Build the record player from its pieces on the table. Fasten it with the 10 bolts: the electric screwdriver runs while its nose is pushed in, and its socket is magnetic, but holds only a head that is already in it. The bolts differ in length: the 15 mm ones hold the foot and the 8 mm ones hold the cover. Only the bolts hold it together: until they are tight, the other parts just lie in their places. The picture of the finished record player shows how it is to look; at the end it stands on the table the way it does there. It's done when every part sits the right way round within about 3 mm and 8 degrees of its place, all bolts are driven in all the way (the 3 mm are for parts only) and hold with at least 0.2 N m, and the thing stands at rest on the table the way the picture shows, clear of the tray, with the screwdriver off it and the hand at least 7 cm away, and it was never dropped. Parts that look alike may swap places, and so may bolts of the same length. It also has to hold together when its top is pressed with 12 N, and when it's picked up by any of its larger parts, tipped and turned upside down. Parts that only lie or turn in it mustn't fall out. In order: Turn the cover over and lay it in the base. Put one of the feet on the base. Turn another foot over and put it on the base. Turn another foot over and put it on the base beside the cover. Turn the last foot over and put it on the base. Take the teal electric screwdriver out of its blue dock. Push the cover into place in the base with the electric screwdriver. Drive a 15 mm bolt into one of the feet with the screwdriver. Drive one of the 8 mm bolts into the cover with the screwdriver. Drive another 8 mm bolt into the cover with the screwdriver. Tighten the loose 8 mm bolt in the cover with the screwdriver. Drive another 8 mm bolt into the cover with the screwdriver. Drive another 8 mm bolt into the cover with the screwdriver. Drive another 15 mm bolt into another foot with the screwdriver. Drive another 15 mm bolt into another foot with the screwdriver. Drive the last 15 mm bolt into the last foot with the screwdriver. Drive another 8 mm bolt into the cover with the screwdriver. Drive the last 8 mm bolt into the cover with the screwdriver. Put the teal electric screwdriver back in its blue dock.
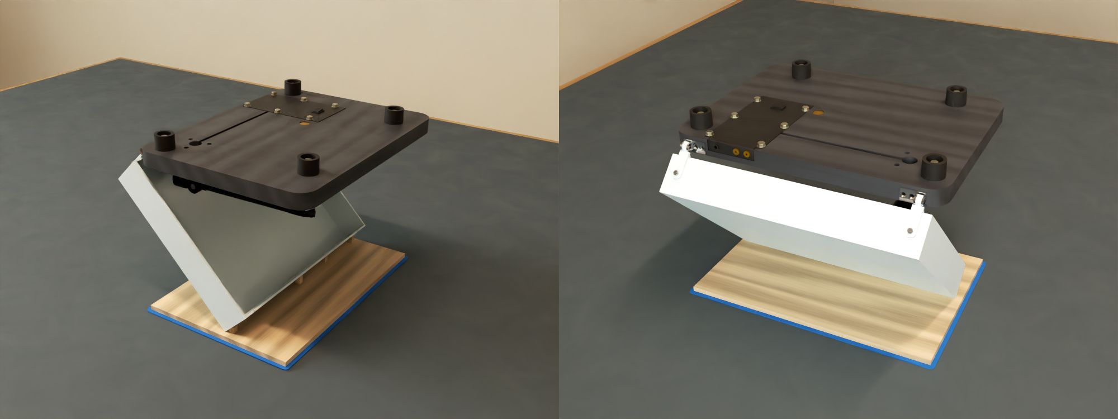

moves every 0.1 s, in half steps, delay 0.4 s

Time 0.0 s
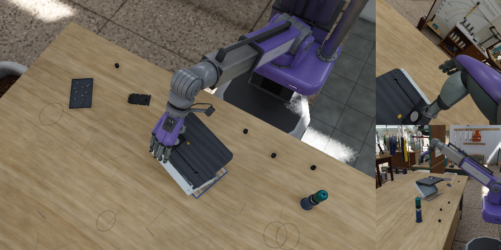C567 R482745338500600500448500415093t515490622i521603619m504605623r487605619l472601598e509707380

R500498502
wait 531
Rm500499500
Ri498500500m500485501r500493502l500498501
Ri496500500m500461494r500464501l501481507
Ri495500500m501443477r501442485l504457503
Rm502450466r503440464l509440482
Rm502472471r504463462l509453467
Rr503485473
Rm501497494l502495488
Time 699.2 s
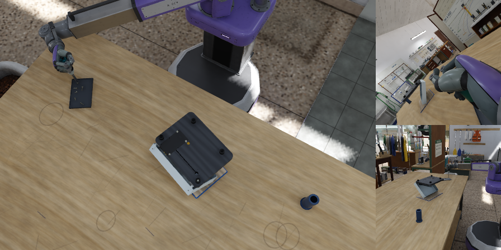C567 R383778434593501464464489407000t536565602i518532574m506529574r492526568l480527569e370780483

hold
hold
hold
hold
Rt499502499
hold
hold
Rl502499482
hold
hold
Rl502500482
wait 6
Rt498501500
hold
hold
hold
hold
R504504499
R506510499
R504512499
R502510500t499502499l503500481
R500506500
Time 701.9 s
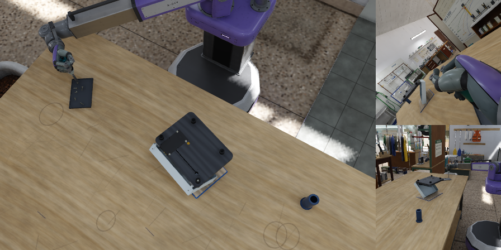C567 R383778434593501464464489407000t535565602i518532574m506529574r492526568l480527569e371780483

hold
R502500500500506502500
R501500498500514502500
R502500493500524500500
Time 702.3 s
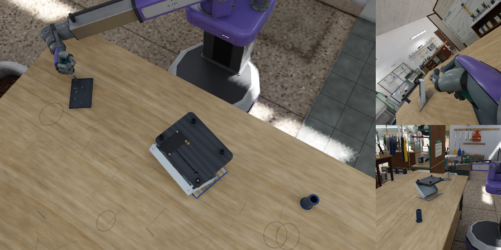C567 R384781433593501464464489407000t535565602i518532574m506529574r492526568l481527569e371782483

R504500491500532500500l502500482
R504500491500538500500
R504498491500538500500
R504498491500538498500
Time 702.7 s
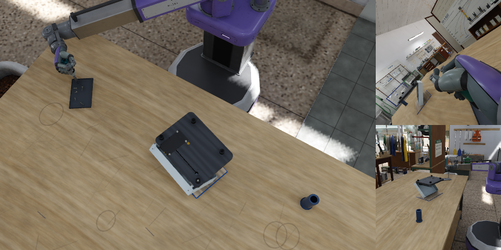C567 R383781433591502459459489409000t536565602i518532574m506529574r492526568l481527569e373782484

R504498491500538498500
R504500493500538500500
R502500493500538500500
R500500494500538498500l502500482
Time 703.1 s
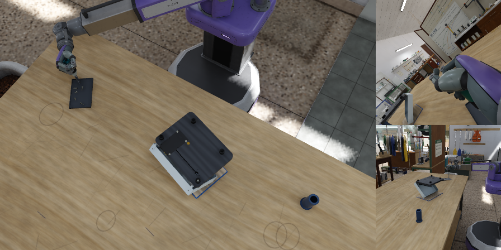C567 R383781430578502438438489422000t536565602i518532574m506529574r492526568l481527569e383782488

R500498494500538498500
R501498496500538498500
R501498496500540498500
R500500498500540500500l501500482
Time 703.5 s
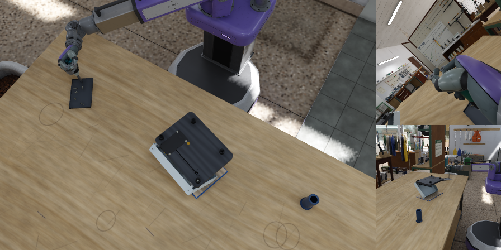C567 R382781428560502420421488440000t536565602i518532574m506529574r492526568l481527569e397782490

R498500499500538500500
R498500499500538500500
R496498501500538498500l502500482
R499498502500540498500
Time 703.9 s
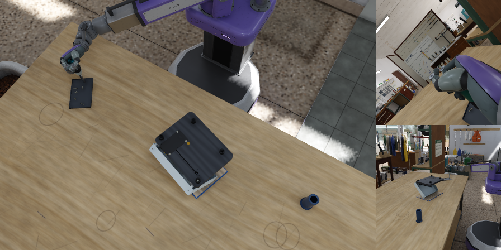C567 R381781426537502407408489463000t536565602i518532574m506529574r492526568l481527569e410781490

R499498502500538498500
R499500502500532500500r499501489
R499500502500524500500
R500498502500514500500
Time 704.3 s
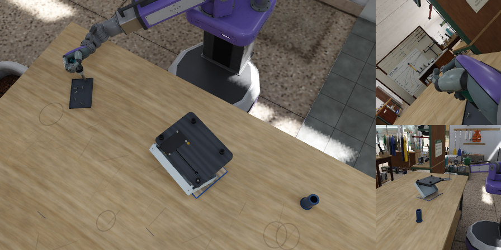C567 R379781426513502401402489487000t536565602i518532574m506529574r492526568l480527569e422781487

R500496500500506498500
R500494500
R500490500
R502488501t498501499
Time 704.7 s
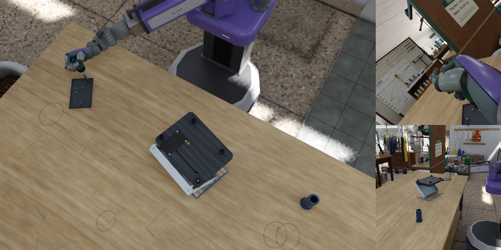C567 R378781427493502400401488506000t536565602i518532574m506529574r491526568l480527569e431781484

R502490501502498500500
R506492500502490500500r500502490
R508492500500482500500
R512492499500472502500
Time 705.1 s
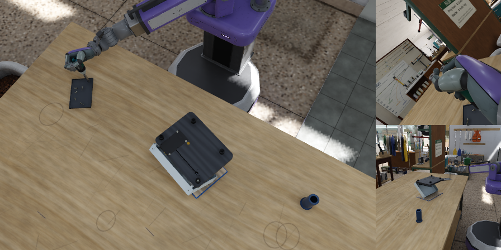C567 R378780427492501400401489508000t536565602i518532574m506529574r491526568l480527569e432780483

R515494500500464502500t499501500
R517496502502460500500
R517496504502458500500
R517496504502458500500
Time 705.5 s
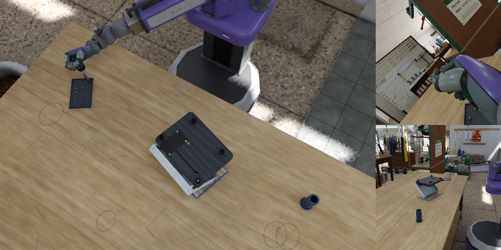C567 R380779426500501400401489500000t535565601i518532574m506529574r491526568l480527569e430779485

R518498506502458501500l503500482
R516498506502458501500t499502499
R517496508500458502500
R515496509500458500500
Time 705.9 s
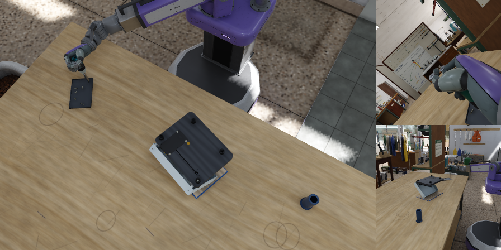C567 R384778426527501404404489473000t535565602i518532574m506529574r491526568l480527569e422779489

R515496509500460502500l502500482
R511496510500468502500
R508496508502478501500r500501489
hold
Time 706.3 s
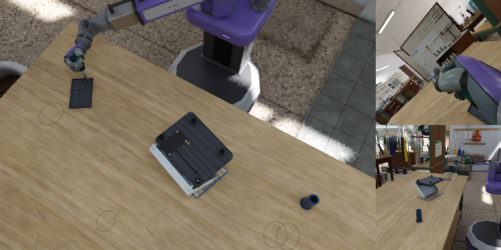C567 R388778428552501415415489448000t536565602i518532574m506529574r492526568l481527569e411779491

hold
hold
Rr500501490
hold
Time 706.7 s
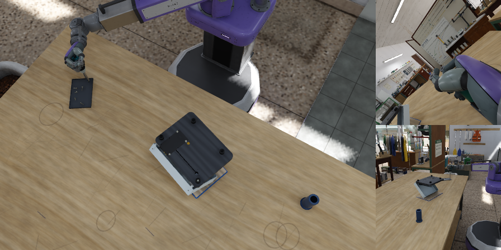C567 R391778430567501426427489433000t536565602i518532574m506529574r492526568l480527569e402779491

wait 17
Rl502500482
hold
hold
hold
hold
hold
hold
hold
R502498501
R502504501500498502500
R504512501
R502512500
R502510500r500500490
R500506500
R500504500500502500500
